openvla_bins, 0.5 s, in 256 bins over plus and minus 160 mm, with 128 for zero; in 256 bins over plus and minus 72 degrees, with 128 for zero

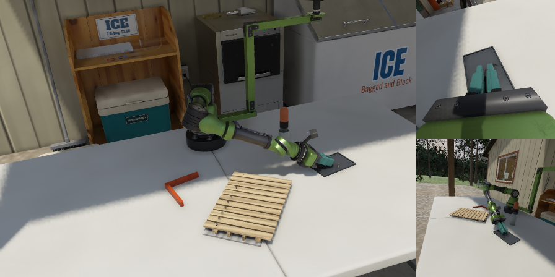R 438 81 1499, 88 25 41, 27 45 -85, 11. Camera 1622, -8 -87 -49

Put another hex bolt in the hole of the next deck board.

129 132 131 128 128 128 30
